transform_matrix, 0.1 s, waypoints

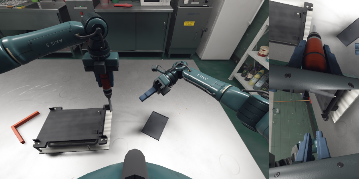R 480 -34 970, -47 80 -37, 53 -7 -84, 12. L 489 111 1046, 0 0 -100, 3 -100 0, 34. Base. Head 0 44. Camera 112 0 1377, 72 0 -69, 0 -100 0
right matrix: 0.699 0.535 -0.474 0.480 0.596 -0.070 0.800 -0.034 0.394 -0.842 -0.368 0.970; gripper: 0.012
left matrix: 1.000 0.026 -0.002 0.489 0.026 -1.000 0.001 0.111 -0.002 -0.002 -1.000 1.046; gripper: 0.034
base: 0.000 0.000 0.000
head: 0.001 0.767

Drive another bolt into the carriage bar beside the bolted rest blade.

right matrix: 0.836 0.287 -0.469 0.505 0.549 -0.432 0.715 -0.032 0.002 -0.855 -0.519 0.986; gripper: 0.015
left matrix: 0.999 0.033 0.001 0.519 0.033 -0.999 -0.001 0.145 0.001 0.001 -1.000 1.047; gripper: 0.024
base: 0.000 -0.001 0.000
head: 0.003 0.761
